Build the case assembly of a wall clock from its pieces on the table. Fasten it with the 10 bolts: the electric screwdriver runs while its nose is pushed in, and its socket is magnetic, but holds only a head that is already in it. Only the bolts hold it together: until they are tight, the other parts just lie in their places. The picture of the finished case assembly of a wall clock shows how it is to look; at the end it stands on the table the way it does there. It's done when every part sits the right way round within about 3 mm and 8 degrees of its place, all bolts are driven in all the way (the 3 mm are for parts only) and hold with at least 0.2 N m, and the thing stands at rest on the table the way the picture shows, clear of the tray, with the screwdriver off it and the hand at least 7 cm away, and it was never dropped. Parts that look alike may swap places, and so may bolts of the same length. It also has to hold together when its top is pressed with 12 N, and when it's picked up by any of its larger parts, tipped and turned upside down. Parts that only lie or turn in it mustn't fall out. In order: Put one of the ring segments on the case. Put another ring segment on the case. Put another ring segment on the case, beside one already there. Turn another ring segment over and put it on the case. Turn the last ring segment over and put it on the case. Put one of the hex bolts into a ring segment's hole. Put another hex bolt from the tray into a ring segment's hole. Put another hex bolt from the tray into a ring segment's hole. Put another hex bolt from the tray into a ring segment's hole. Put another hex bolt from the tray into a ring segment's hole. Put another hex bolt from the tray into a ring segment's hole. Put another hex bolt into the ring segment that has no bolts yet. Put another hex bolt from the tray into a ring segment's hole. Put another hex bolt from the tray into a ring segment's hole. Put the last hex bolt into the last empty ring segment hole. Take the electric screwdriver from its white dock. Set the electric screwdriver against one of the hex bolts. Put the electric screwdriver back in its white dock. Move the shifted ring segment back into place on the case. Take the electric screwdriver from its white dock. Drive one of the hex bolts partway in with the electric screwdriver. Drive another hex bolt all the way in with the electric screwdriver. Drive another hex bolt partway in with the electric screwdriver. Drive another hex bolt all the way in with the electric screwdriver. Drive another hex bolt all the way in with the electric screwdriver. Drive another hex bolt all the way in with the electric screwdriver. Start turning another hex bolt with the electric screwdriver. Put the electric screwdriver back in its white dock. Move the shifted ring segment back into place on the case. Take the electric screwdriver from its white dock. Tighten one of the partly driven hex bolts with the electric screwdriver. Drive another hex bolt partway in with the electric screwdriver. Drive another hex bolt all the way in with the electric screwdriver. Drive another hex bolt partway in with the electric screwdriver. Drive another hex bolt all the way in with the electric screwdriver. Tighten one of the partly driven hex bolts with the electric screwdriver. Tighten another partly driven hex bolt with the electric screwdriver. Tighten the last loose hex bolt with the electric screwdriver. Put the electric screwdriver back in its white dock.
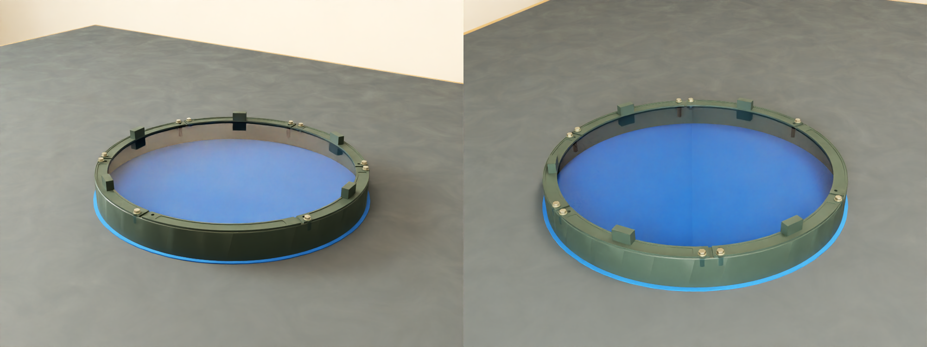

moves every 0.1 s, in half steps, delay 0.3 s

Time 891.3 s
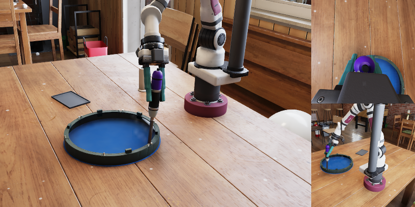C524 R502603481511587452409489459030

hold
R501506503
R497504496509500496500
R493504492513500493500
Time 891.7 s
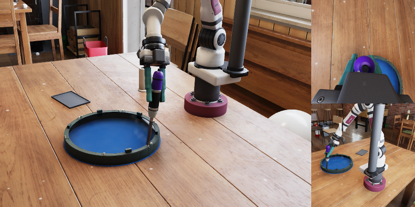C524 R503603482510585449410486459030

R491504486514500491500
R490508485515500490500
R491506486513500489500
R492506489512500491500
